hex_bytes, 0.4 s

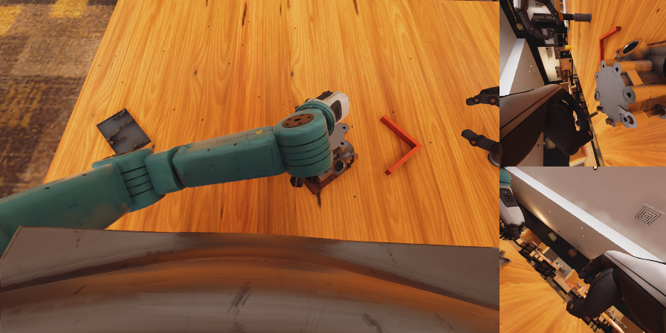R 410 363 255, -24 64 73, -21 -77 61, 48, tips 15 16 124, 21 78 125, 4 79 125. L 126 406 322, -24 64 73, -93 5 -35, 0, tips 18 -37 106, 20 -54 108, 7 -44 66. Base. Head 3 66. Camera 594, 0 92 40, 100 0 0

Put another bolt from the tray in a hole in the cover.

8008008008008008007F8800800800800800800800800800915538744A766BB9C5FFF800800800800800800800800800800800800800800
